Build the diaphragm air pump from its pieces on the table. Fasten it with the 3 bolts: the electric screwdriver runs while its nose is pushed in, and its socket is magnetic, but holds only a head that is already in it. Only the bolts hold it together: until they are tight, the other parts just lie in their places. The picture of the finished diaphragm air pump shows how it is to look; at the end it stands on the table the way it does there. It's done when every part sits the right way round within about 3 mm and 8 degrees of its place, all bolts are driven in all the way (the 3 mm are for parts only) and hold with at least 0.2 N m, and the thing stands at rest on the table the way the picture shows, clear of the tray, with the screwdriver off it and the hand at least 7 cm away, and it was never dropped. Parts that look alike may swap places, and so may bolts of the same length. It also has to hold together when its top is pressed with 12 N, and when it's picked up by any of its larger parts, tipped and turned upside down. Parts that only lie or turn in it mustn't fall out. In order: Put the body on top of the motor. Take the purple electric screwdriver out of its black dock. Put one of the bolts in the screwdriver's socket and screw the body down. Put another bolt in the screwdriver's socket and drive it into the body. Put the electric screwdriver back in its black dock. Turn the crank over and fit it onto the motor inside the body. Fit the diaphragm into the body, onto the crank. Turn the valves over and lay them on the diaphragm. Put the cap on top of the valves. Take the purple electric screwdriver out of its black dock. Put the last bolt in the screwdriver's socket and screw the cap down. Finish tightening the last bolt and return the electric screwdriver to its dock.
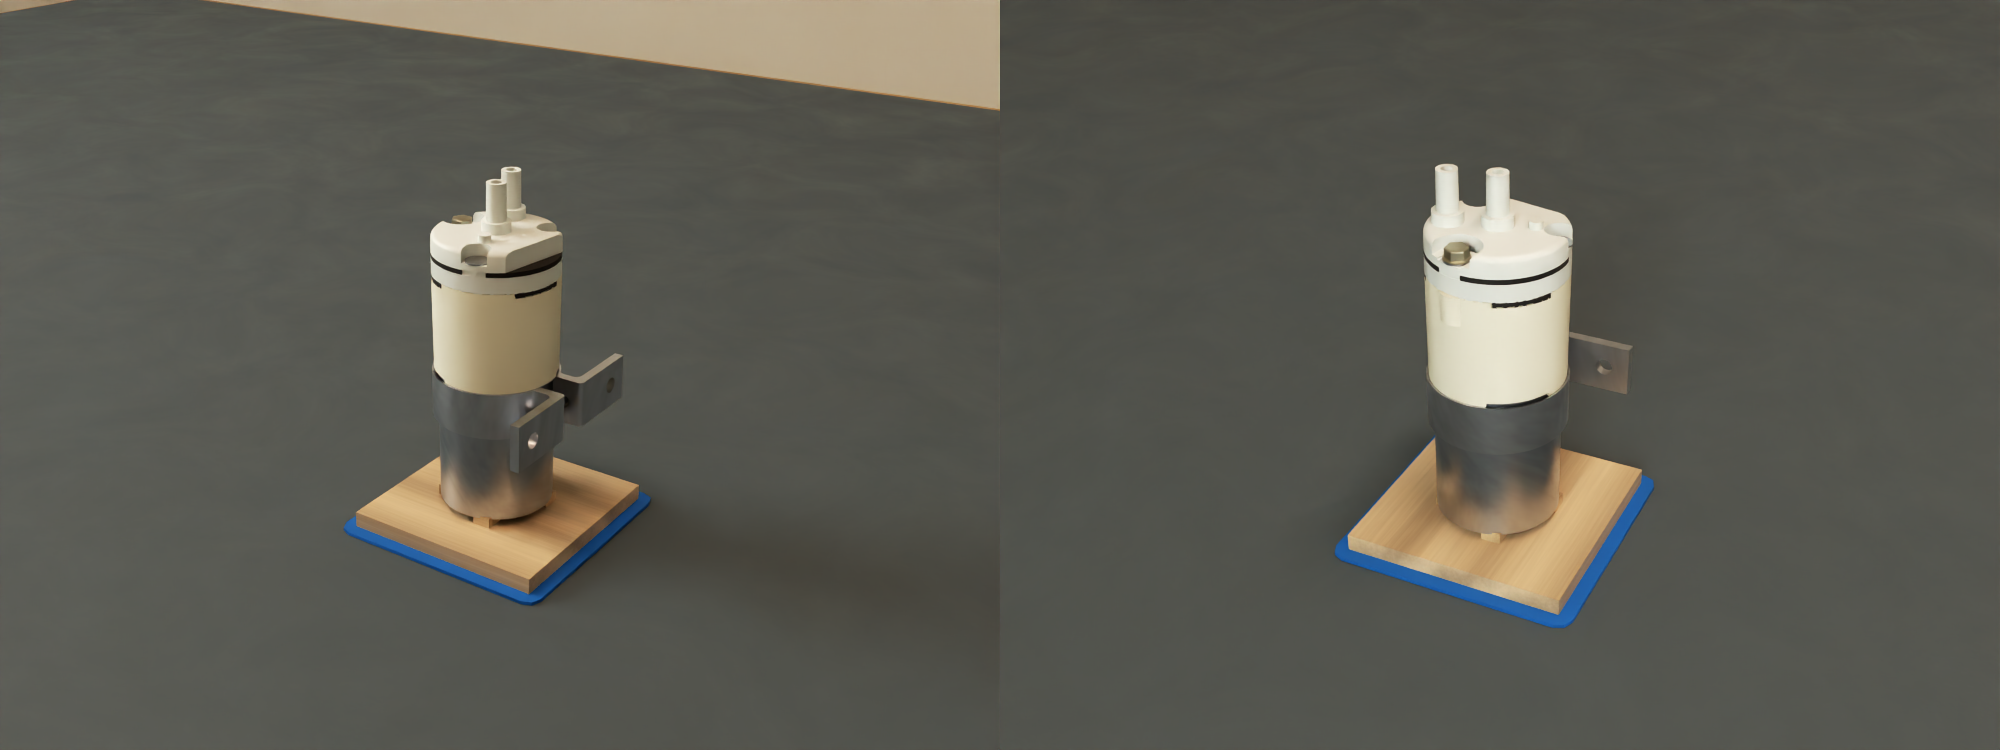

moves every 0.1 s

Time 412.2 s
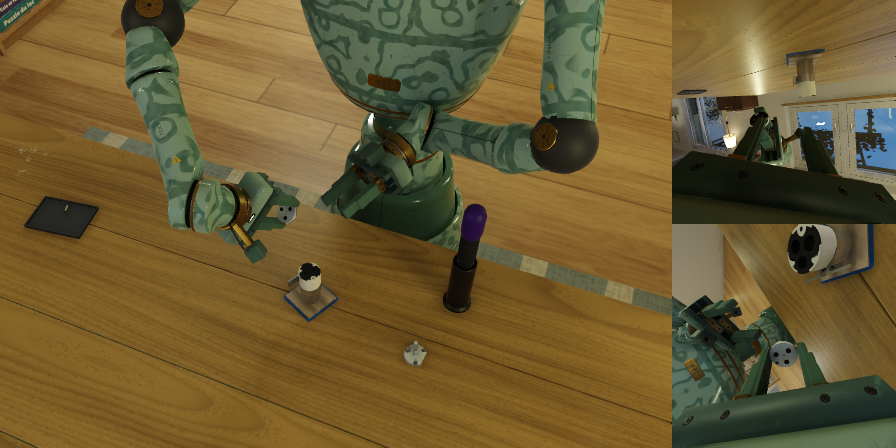C550 R475720443556565551445576465036e428648476 L494718443425523438554468422050e576670430

R514485502514508491500 L503491505500504514500e513506504
R515485502514509491500 L502490505500504515500e515508506
R516486502514509490500 L503490505500504514500
R516486502514509490500 L503491505499504513500
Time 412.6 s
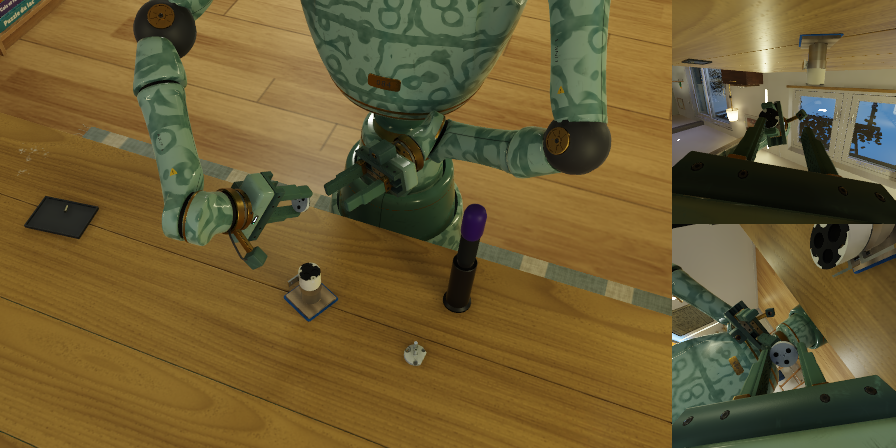C550 R482714443571545555454588488036e431652475 L495714445418506443555479419050e582673432

R516486501514509491500 L503491504499503514500e509506506
R514486500513508491500 L503490504500503514500e512509508
R512488500511507492500 L502490503500504513500
R510490500509506494500 L499491503500503511500
